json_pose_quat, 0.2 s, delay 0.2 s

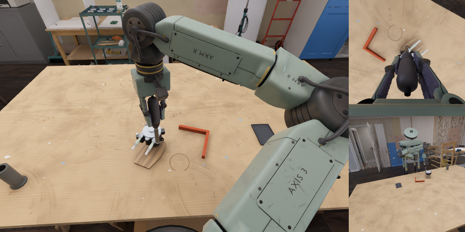R 610 40 211, 0 0 -100, -37 93 0, 31. Base. Camera 238 -3 557, 73 -3 -68, -4 -100 0
{"arm": {"position": [0.610, 0.040, 0.211], "rotation": [0.000, 0.190, -0.982, -0.002], "gripper": 0.031}, "base": [0.000, 0.000, 0.000]}

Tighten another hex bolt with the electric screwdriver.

{"arm": {"position": [0.617, 0.038, 0.226], "rotation": [0.000, 0.190, -0.982, -0.003], "gripper": 0.015}}
